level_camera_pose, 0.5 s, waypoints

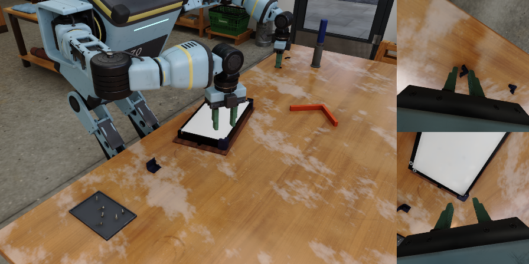R 77 547 884, 0 100 0, 93 0 36, 46. L 384 627 1558, 0 100 0, 37 0 93, 25. Base. Camera 645, 0 55 84, 100 0 0
R519637471500600500593500536046 L596657639500600500537500593025 B500500500

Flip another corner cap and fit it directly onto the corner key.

R519637471501600501593499536046 L596657639500600499536500593022
